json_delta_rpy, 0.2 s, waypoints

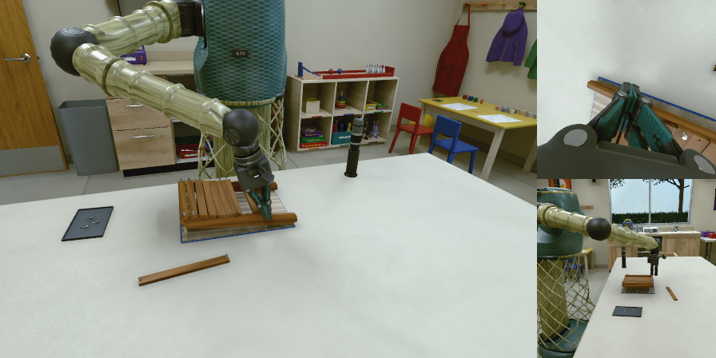R 747 58 70, -5 26 -96, 17 -95 -26, 0. Base. Camera 1463 4 517, -89 8 -45, 8 100 2

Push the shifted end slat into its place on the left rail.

{"arm": {"position": {"x": 1.4, "y": -9.2, "z": -16.5}, "rotation": {"roll": -1.6, "pitch": -0.6, "yaw": 0.6}}, "base": {"forward": 0.0, "left": -0.1, "turn_left": -0.1}}
